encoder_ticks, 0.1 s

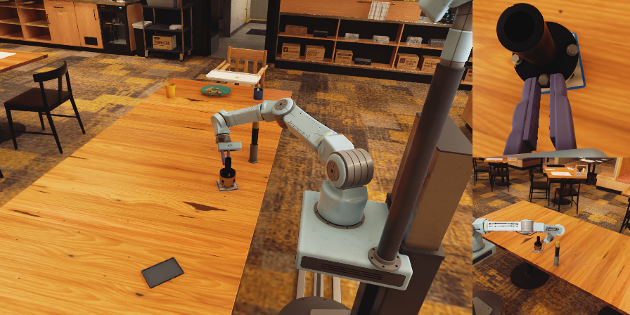R joints 59 84 56 55 -68 116 10, 531 -305 97, -28 63 -72, 92 40 0, 10. Torso joints 576. Base. Camera 219 992 881, 17 -85 -49, -97 -22 4
2724,3002,2680,2678,1279,3366,2160,10,576,0,0,2048

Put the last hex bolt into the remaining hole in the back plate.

2720,3007,2677,2670,1279,3366,2156,0,576,0,0,2048
